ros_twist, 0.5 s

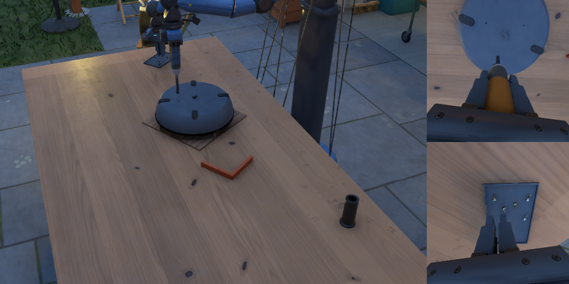R 426 -448 812, -10 -4 -99, 60 -80 -3, 10. L 595 37 1031, -1 0 -100, 31 95 0, 34. Base. Camera 1331 1519 1855, -42 -69 -59, -85 52 -1

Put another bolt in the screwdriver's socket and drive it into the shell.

right_twist: {linear: {x: -0.003, y: -0.024, z: -0.007}, angular: {x: -0.08, y: 0.06, z: -0.04}}
right_gripper: {position: 0.010}
left_twist: {linear: {x: 0.009, y: 0.013, z: -0.002}, angular: {x: 0.00, y: 0.00, z: 0.00}}
left_gripper: {position: 0.022}
cmd_vel: {linear: {x: 0.000, y: 0.000}, angular: {z: 0.000}}
